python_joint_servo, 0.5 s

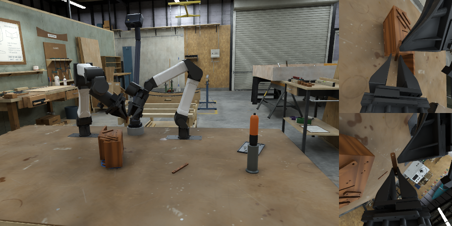R joints 40 28 67 67 44 -11, 301 54 173, -30 69 -66, -74 26 61, 9. L joints 76 -20 135 32 132 -101, 269 65 164, 75 -23 -62, 8 -90 43, 20. Camera 1331 450 419, -96 -17 -21, -17 99 -3
right.servo_j([0.697, 0.487, 1.177, 1.169, 0.763, -0.200])
right.gripper.move(0.009)
left.servo_j([1.328, -0.344, 2.360, 0.550, 2.311, -1.762])
left.gripper.move(0.020)

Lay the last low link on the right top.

right.gripper.move(0.000)
left.servo_j([1.336, -0.405, 2.348, 0.637, 2.408, -1.558])
